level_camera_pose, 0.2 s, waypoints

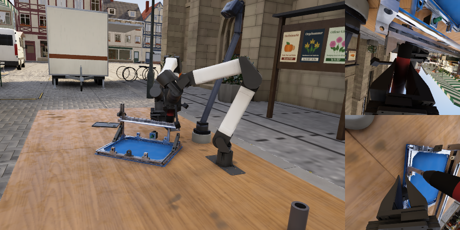R 3 341 1235, 9 88 -46, -2 -46 -89, 13. L 2 244 1189, -11 44 89, -99 -2 -12, 31. Camera 408, 1 21 98, 100 -5 0
R501585559509588454498454411013 L500561547489544589401498488031

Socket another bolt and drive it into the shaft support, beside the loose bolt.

L500561547489544589401498488021
